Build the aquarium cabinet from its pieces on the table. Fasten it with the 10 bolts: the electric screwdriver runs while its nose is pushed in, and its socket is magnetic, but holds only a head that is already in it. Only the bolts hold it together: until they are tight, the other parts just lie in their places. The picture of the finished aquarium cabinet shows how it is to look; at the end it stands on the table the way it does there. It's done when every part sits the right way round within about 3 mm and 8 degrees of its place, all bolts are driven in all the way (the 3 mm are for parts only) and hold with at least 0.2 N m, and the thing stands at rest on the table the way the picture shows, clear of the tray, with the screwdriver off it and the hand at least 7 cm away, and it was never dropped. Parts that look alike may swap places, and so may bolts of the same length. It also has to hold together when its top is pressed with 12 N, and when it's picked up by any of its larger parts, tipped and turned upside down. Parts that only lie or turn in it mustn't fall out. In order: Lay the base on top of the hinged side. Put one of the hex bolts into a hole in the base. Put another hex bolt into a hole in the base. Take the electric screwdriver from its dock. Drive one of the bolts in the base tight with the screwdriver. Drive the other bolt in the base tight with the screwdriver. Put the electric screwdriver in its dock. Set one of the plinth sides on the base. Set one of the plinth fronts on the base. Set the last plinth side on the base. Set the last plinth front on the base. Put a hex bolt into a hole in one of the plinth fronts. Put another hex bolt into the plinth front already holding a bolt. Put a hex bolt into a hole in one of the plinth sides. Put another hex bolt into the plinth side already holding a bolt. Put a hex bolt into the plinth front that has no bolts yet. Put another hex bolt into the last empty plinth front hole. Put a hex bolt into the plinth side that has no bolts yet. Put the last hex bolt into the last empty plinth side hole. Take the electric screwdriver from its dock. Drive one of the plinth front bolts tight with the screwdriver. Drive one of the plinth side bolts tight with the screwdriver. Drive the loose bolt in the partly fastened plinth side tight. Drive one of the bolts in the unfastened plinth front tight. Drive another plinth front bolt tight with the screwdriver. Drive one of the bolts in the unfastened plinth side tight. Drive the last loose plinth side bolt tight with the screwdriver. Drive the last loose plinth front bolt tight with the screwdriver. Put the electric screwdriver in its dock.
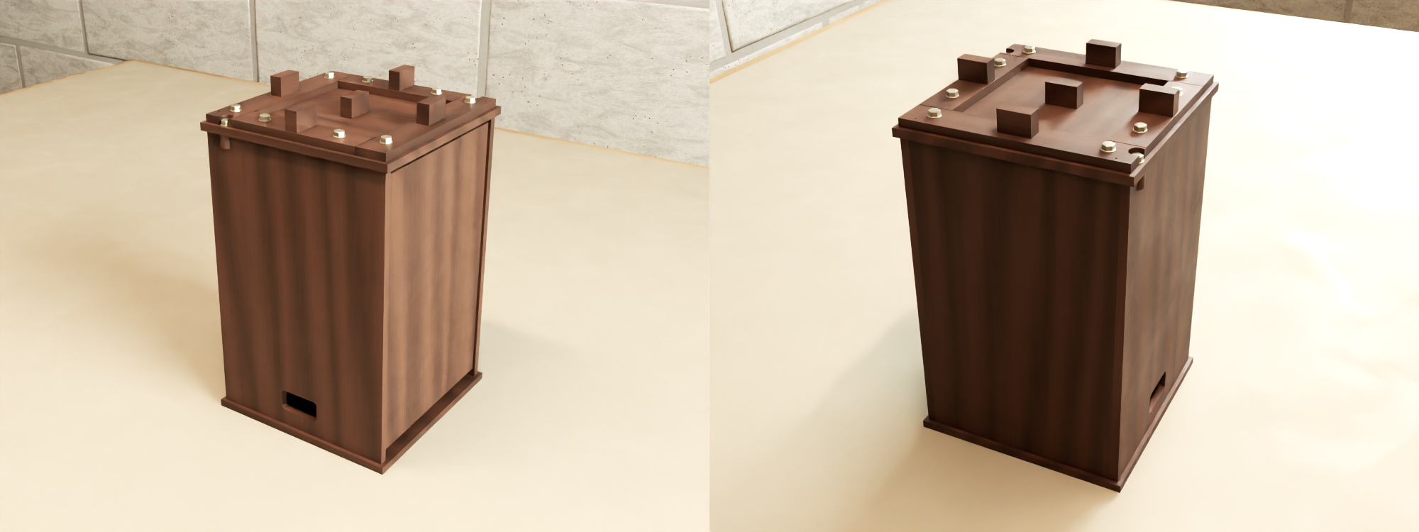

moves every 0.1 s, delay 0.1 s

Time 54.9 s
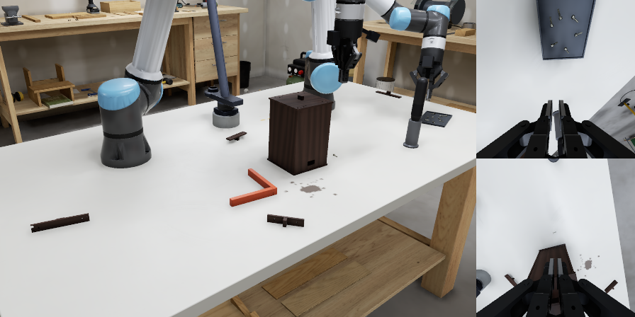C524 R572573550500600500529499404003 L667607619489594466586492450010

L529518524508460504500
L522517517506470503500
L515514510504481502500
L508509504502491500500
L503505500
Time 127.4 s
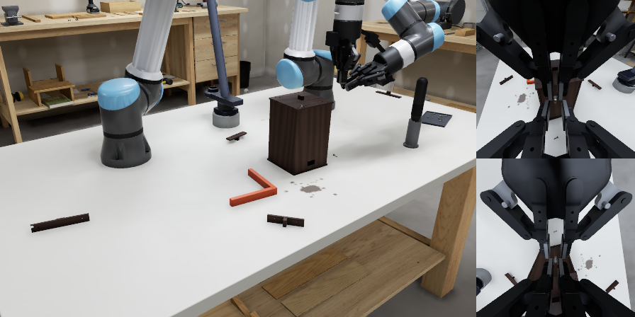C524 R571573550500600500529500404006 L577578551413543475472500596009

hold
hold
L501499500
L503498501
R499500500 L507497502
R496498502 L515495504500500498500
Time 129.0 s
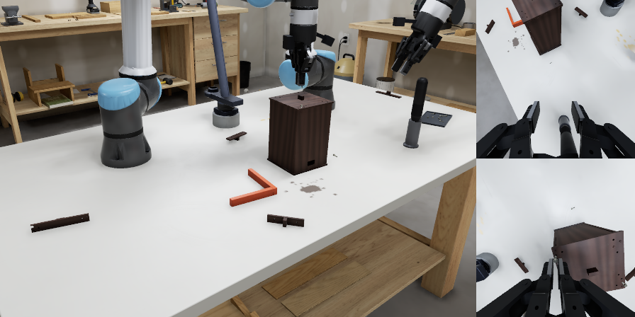C524 R543578559500600500529500404006 L620570564460591492493505600050

R499504500 L544508515504507473500
L535517512503506478500
L523524508502504483500
L512528504502502490500
L505530502501501495500
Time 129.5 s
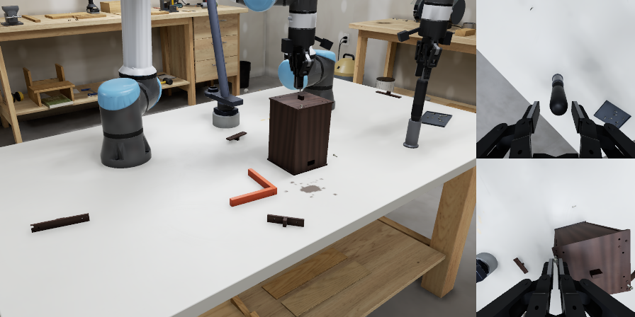C524 R542579559500600500529500404006 L638578570496600499505501600050

L501529500
L500526499
L500519500
L500510501
L500503500
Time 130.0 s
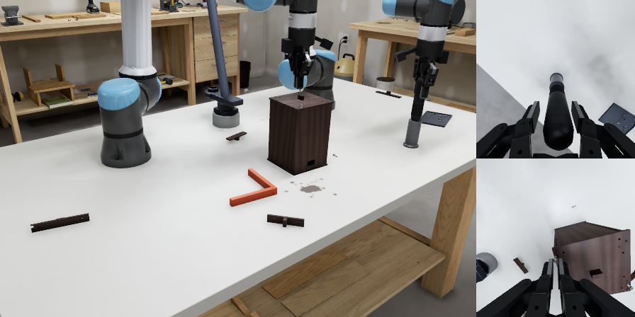C524 R542579559500600500529500404006 L639590571498600500506500600050

hold
hold
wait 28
R500500499 L500500500500500500460
L500500500500500500460
R501501499 L500500500500500500460
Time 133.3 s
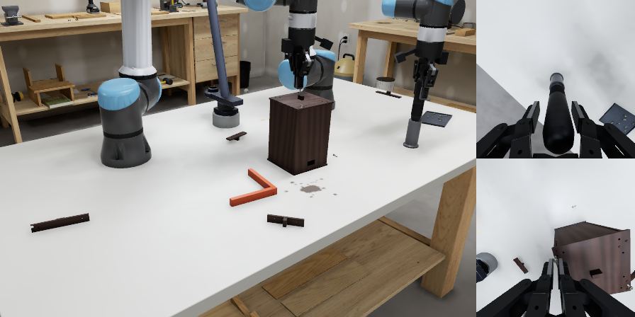C524 R542579559500600500529500404006 L639591571499600500506501600045

R501502499 L500500500500500500490
R500502499 L500500500499500500490
L500500500499500500490
R499501500
hold
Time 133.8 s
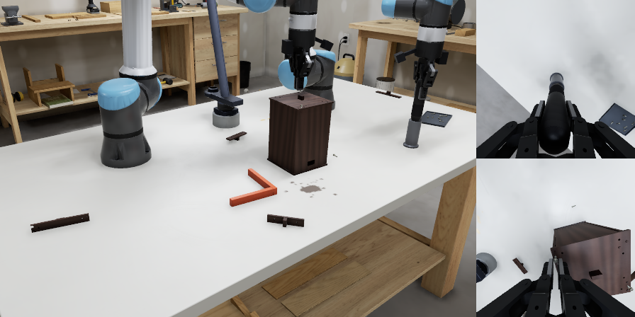C524 R543580559500600500529500404006 L639591571499600499506501600033

hold
R500499499
hold
R500500499
R500501500
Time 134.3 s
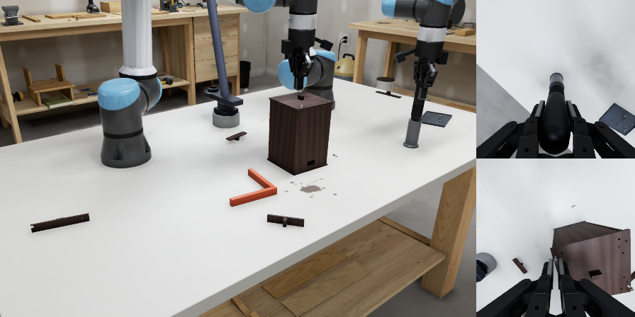C524 R542580558500600500529500404006 L639591571499600500506500600033

R500501500
hold
hold
hold
hold
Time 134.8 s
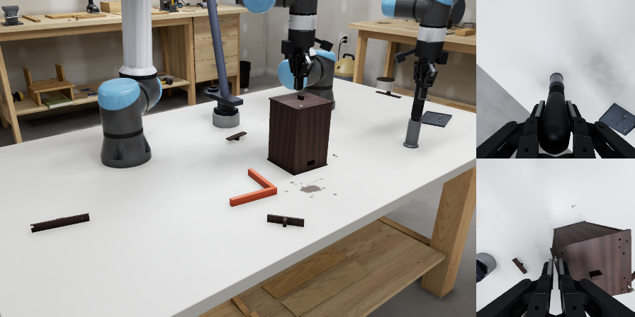C524 R542580558500600500529500404006 L639591571499600500506500600033

hold
hold
hold
hold
hold
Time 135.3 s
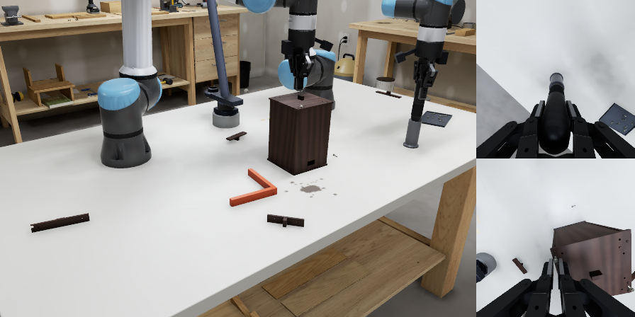C524 R542580558500600500529500404006 L639591571499600500506500600033

hold
hold
hold
hold
hold
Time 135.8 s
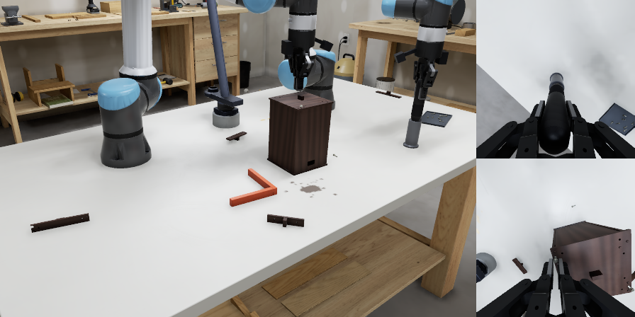C524 R542580558500600500529500404006 L639591571499600500506500600033

hold
hold
hold
hold
hold
